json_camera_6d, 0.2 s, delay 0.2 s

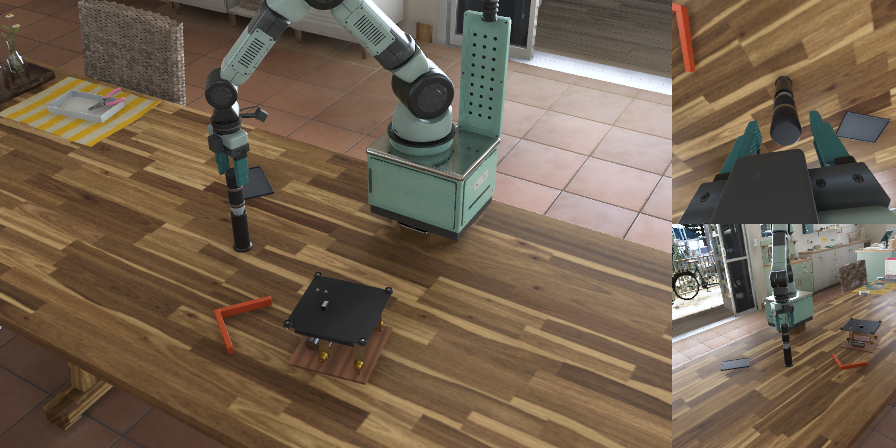R -243 -118 1991, 4 81 58, -65 -42 63, 64. Camera 1263, -4 -81 -58
{"arm": {"position": [-0.243, -0.118, 1.991], "rotation": [-0.756, 0.403, -0.515, -0.653, -0.418, 0.632], "gripper": 0.064}}

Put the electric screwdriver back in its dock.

{"arm": {"position": [-0.245, -0.156, 1.964], "rotation": [-0.756, 0.405, -0.514, -0.653, -0.418, 0.632], "gripper": 0.064}}
